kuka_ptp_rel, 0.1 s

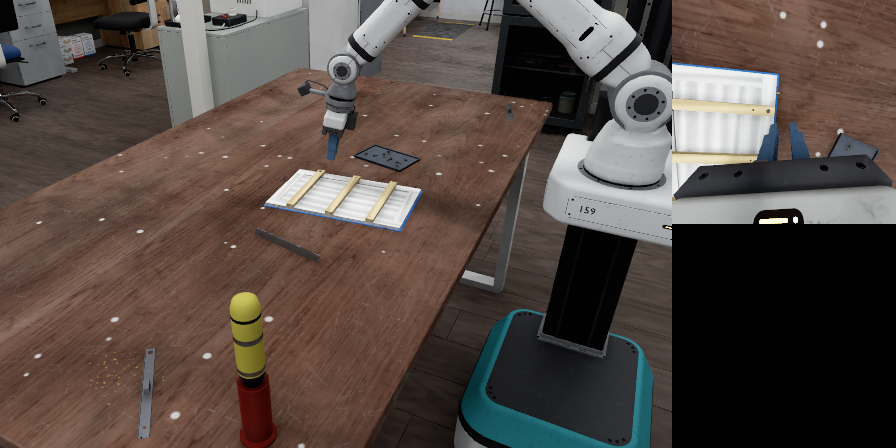R joints 82 46 91 -9 34 -2, 133 -628 60, -5 -19 -98, -95 -29 11, 15. Torso joints 463. Base. Camera 1252 -32 603, -76 -40 -51, -46 89 0

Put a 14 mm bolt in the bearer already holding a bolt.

PTP_REL {A1 -0.01, A2 0.61, A3 -1.36, A4 -3.09, A5 4.07, A6 -2.81}
GRIP(18.2)
